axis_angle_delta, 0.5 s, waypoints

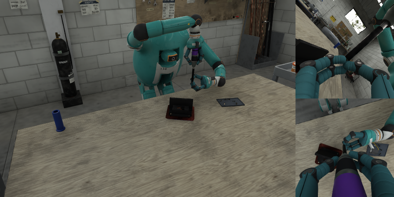R 441 0 271, -1 4 -100, 21 98 4, 21, tips 0 -20 145, 12 16 146, -12 20 145. L 436 -2 135, -3 -99 15, -68 13 72, 0, tips 0 6 129, 12 -6 130, -12 -4 130. Base. Camera 1411 -722 664, -81 35 -47, 41 91 -3

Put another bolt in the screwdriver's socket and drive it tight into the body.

right position: 0.0 -0.1 0.0; rotation: -0.01 -0.03 1.00 12.0; gripper: 0.6; thumb: 0.0 2.8 -1.3; index: 0.0 -2.0 -0.8; middle: 0.0 -2.6 -1.3
left position: 0.2 -0.1 0.0; rotation: 0.97 0.23 0.04 0.1; thumb: 0.0 -0.1 0.0; index: 0.0 0.3 -0.2; middle: 0.0 0.0 -0.1
base: 0.0 0.0 0.0
